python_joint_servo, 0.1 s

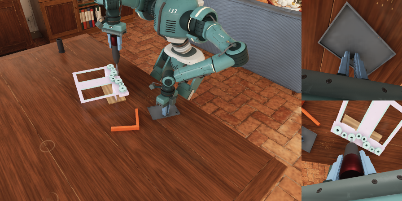R joints 107 10 -87 79 -75 98 48, 461 12 1045, 0 0 -100, 39 -92 0, 38. L joints 95 66 -122 113 -100 64 -35, 385 318 775, 0 0 -100, -99 -11 0, 11. Torso joints 341. Base. Camera 1015 897 1554, -52 -57 -64, -75 66 2
right.servo_j([1.861, 0.168, -1.525, 1.380, -1.309, 1.716, 0.840])
right.gripper.move(0.038)
left.servo_j([1.657, 1.155, -2.128, 1.974, -1.740, 1.121, -0.617])
left.gripper.move(0.011)
torso.move(0.341)
base.move(0.000, 0.000, 0.000)

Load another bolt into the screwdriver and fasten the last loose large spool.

right.servo_j([1.863, 0.168, -1.523, 1.379, -1.307, 1.718, 0.840])
right.gripper.move(0.028)
left.servo_j([1.656, 1.155, -2.128, 1.974, -1.741, 1.121, -0.660])
left.gripper.move(0.000)
